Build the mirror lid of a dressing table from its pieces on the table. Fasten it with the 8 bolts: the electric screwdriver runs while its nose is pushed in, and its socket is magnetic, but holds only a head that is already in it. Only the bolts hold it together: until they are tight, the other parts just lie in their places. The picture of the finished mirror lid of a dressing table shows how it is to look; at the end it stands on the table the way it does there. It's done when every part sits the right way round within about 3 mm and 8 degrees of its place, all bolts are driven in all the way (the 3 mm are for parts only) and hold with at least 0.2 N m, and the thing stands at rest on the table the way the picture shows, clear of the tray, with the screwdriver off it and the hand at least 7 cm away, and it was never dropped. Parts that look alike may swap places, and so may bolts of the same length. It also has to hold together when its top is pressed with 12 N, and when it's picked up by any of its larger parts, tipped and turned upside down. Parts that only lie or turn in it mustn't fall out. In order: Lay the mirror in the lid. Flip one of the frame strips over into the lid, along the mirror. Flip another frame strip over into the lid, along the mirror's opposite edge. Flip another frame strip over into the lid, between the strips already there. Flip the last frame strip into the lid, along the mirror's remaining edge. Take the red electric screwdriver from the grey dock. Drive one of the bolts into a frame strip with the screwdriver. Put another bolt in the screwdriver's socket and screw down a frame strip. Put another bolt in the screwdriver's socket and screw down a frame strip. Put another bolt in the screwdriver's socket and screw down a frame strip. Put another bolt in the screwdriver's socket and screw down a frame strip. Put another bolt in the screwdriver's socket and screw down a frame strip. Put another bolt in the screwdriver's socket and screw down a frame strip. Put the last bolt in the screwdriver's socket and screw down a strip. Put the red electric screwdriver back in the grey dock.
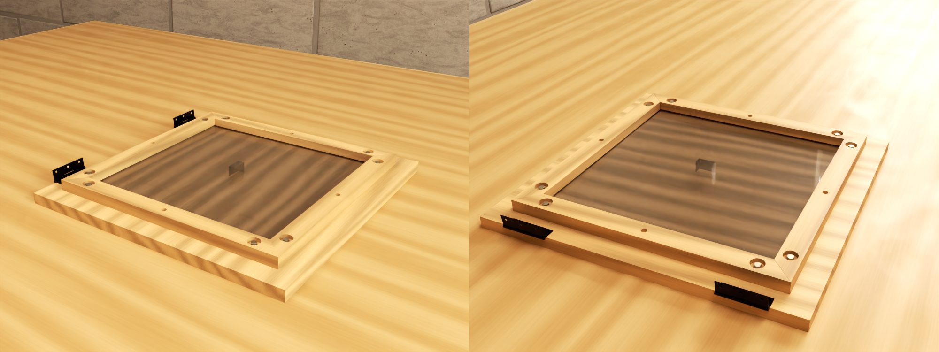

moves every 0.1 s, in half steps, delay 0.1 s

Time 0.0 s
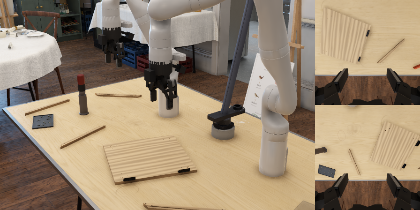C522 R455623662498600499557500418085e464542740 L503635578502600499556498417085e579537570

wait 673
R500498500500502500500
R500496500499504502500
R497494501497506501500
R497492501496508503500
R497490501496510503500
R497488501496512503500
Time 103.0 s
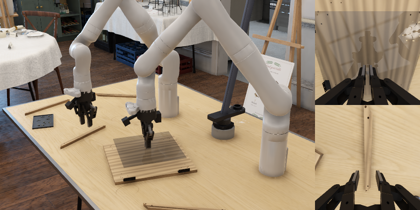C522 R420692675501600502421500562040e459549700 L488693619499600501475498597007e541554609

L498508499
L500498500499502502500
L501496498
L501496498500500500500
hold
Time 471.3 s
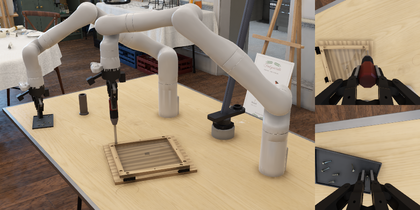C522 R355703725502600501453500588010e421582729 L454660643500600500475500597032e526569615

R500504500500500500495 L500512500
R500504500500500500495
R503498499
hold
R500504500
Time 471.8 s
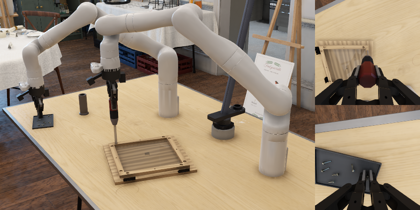C522 R356703725502600501453500588006e421582729 L454660643500600500475500597032e526569615

hold
hold
R501502498 L500512500
R505498496
R506496494
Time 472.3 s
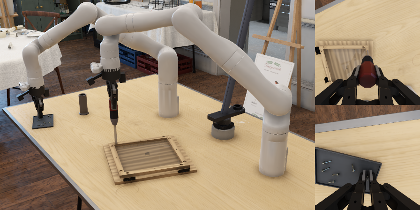C522 R355703725502600501453500588006e421582728 L454660643500600500475500597032e526569615

R501500494
R499502497500500500504
R501504498 L502512501
hold
hold
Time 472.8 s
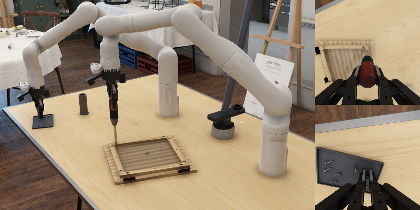C522 R356703724502600501453500588011e421581728 L454661643500600500475500597032e526569615

hold
L501512498
R502500501
R507498504
R514496508
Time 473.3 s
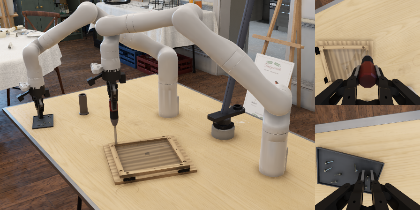C522 R356703723502600501453500588010e421581728 L454661643500600500475500597032e526569615

R519494511 L500512500
R519498511
R512504507
R507508504 L500512500
hold
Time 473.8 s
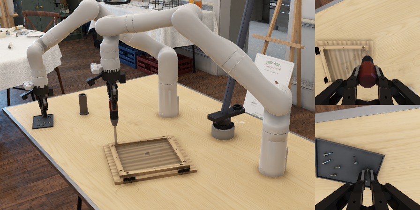C522 R360703726502600501453500588010e423578729 L454661643500600500475500597032e526569615

hold
R500502500500500500495
R500502500500500500490
R500498500
hold
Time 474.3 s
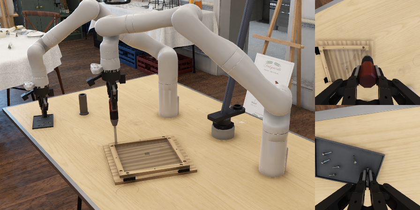C522 R361703726502600501453500588002e424578729 L454661643500600500475500597032e526569615

R500502500
L501512498
R500502500
hold
hold
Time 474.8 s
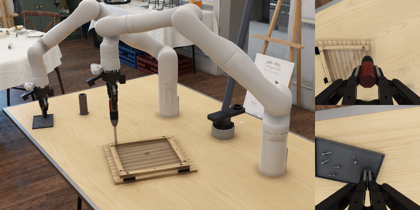C522 R361703726502600501453500588002e424578729 L454662643500600500475500597032e526569615

L500512500
hold
hold
hold
hold
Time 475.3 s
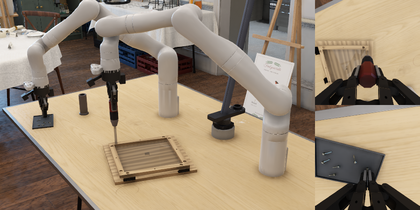C522 R361703726502600501453500588002e424578729 L454662642500600500474500597032e526569615

hold
hold
hold
hold
hold
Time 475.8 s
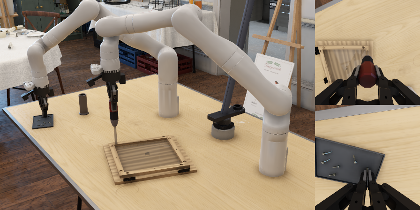C522 R361703726502600501453500588002e424578729 L454662643500600500475500597032e526569615

hold
hold
hold
hold
hold
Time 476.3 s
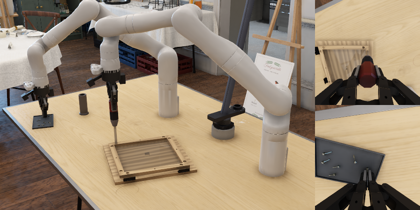C522 R361703726502600501453500588002e424578729 L454662643500600500475500597032e526569615

hold
hold
hold
hold
hold
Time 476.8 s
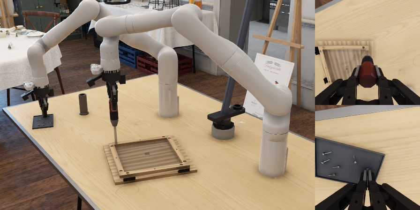C522 R361703726502600501453500588002e424578729 L454662643500600500475500597032e526569615

hold
hold
hold
hold
hold
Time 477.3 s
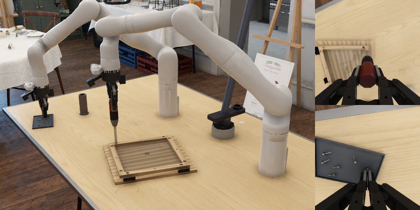C522 R361703726502600501453500588002e424578729 L454662643500600500475500597032e526569615

hold
hold
hold
hold
hold
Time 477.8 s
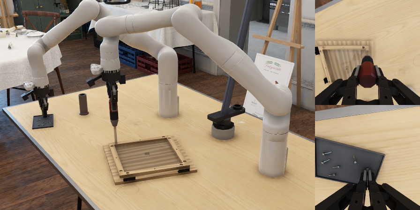C522 R361703726502600501453500588002e424578729 L454662643500600500475500597032e526569615

hold
hold
hold
hold
hold
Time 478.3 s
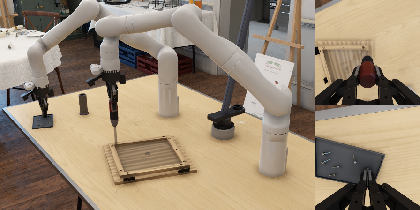C522 R361703726502600501453500588002e424578729 L454662643500600500475500597032e526569615

hold
hold
hold
hold
hold
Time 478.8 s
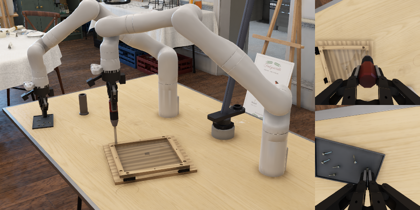C522 R361703726502600501453500588002e424578729 L454662643500600500475500597032e526569615

hold
hold
hold
hold
hold
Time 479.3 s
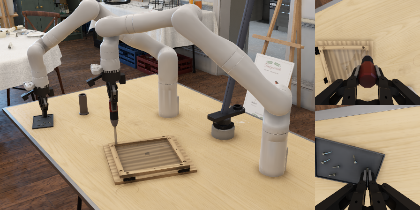C522 R361703726502600501453500588002e424578729 L454662643500600500475500597032e526569615

hold
hold
hold
hold
hold
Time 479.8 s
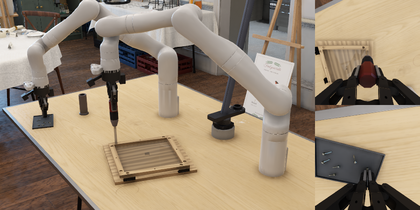C522 R361703726502600501453500588002e424578729 L454662643500600500475500597032e526569615

hold
hold
hold
hold
hold
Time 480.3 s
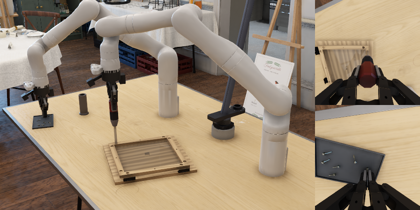C522 R361703726502600501453500588002e424578729 L454662643500600500475500597032e526569615

hold
hold
hold
hold
hold
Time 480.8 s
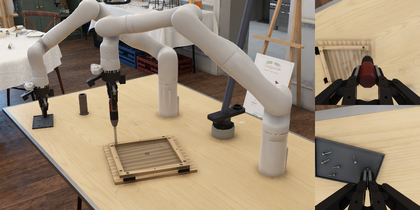C522 R361703726502600501453500588002e424578729 L454662643500600500475500597032e526569615

hold
hold
hold
hold
hold
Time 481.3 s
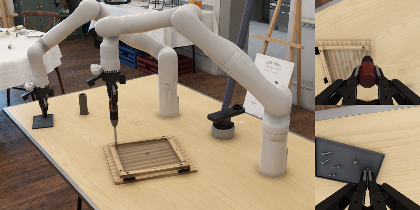C522 R361703726502600501453500588002e424578729 L454662643500600500475500597032e526569615

hold
hold
hold
hold
hold
